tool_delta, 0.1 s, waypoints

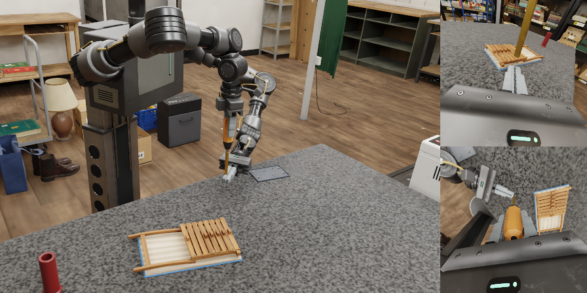R 56 538 1206, 0 100 0, 30 0 -95, 31. L 59 729 1220, -34 16 -93, -94 0 34, 2. Base. Camera 829, 2 44 90, 100 -5 0

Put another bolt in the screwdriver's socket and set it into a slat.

R501498499500500500469 L500500499501500500501 B500500501
